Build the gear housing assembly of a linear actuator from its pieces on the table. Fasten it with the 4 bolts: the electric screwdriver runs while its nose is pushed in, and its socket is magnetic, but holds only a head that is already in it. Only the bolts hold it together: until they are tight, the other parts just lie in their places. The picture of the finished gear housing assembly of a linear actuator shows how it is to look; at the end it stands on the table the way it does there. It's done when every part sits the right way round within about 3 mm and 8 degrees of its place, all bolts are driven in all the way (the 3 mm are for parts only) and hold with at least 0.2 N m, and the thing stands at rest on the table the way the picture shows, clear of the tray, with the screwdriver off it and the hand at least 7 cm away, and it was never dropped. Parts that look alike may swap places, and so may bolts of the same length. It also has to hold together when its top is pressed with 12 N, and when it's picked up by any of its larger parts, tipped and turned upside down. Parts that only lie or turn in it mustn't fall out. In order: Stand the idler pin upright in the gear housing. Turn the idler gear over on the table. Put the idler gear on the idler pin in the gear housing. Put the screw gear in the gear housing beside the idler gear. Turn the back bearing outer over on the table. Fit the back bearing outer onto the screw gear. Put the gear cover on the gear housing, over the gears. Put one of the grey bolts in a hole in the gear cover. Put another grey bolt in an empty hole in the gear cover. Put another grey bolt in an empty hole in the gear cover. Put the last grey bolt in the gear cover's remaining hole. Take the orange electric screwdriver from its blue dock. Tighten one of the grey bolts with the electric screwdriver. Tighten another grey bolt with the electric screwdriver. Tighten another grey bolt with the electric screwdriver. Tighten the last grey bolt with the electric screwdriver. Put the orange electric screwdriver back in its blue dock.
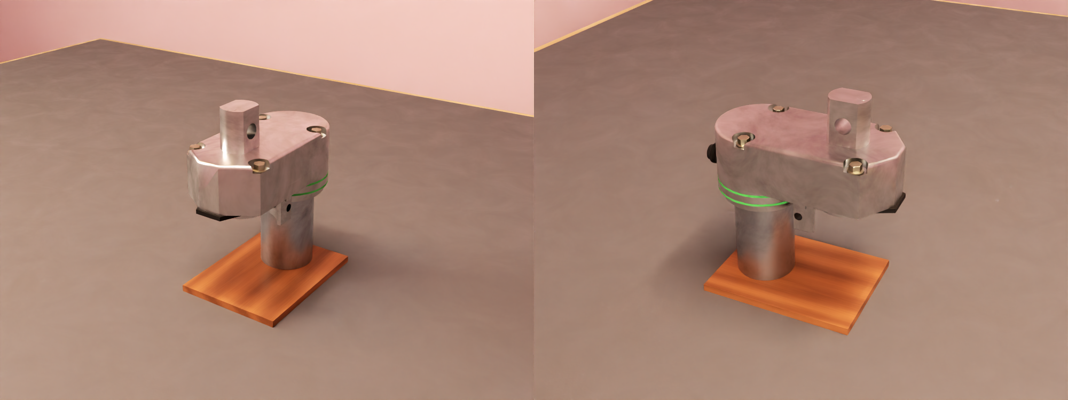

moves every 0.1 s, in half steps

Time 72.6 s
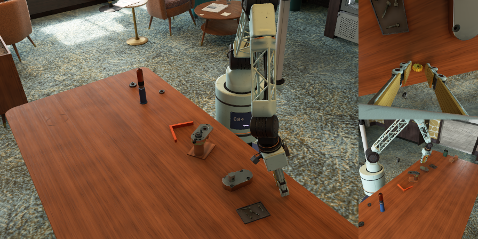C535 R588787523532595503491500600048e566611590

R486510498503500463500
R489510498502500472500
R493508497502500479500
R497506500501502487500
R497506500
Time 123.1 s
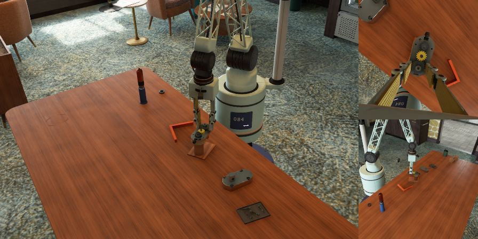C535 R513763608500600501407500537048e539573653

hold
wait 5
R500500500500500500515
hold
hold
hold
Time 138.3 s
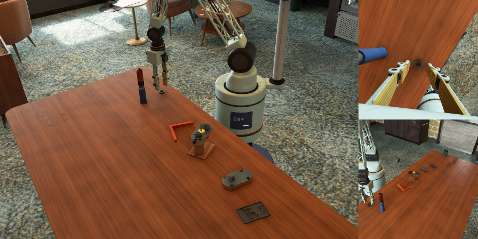C535 R452781744500600500561500579060e489585732

R500474500
R500478500
R498488501
R500494500
hold
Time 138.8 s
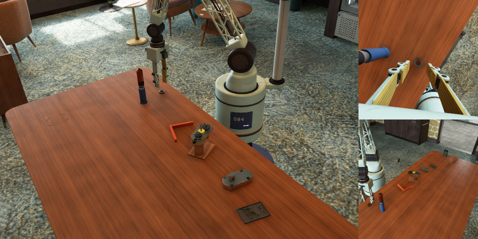C535 R452776744500600500561500579060e494582731

hold
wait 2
B504503497
B513509491
B525518482
B536526474
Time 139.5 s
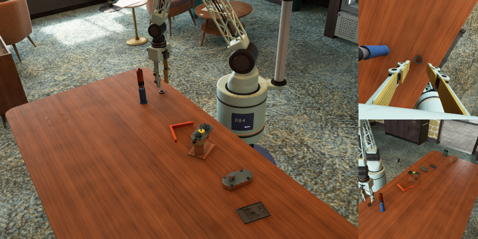C535 R455776743500600500562500578060e497582728

B544533467
B548538464
B548539464
B543537467
B535532472
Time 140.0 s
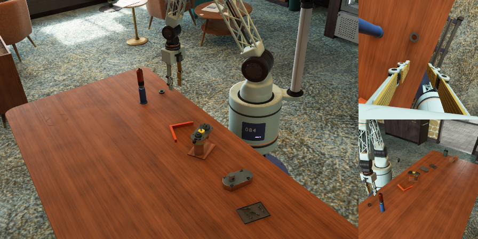C535 R477776730500600500572500570060e516582711

B525524479
B513513488
hold
hold
hold
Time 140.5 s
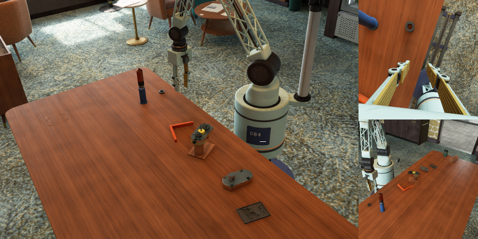C535 R484776727499600500575500567060e522582706

hold
hold
hold
hold
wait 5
R495500503
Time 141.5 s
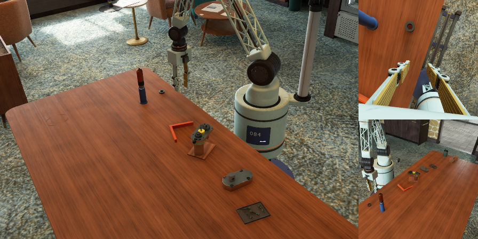C535 R484776727500600500575500567060e522582706

R487500507500502500500
R473500514500504500500
R456500521500506500500
R440502530500508500500
R425504539500512500500
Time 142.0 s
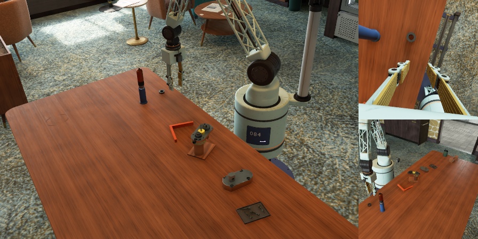C535 R473776733500600500578500563060e518585708

R418508544500512500500
R415516543501512502500
R425524539501510502500
R439528531502508503500
R456526521502506503500
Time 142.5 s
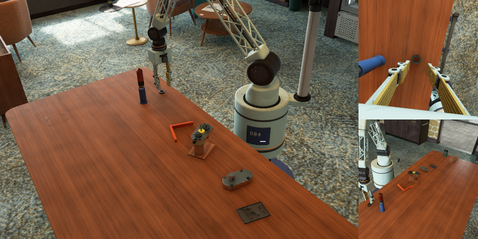C535 R455781742502600499583499555060e506594715

R470522514
R484514509501502504500
R495506503501502504500
hold
hold
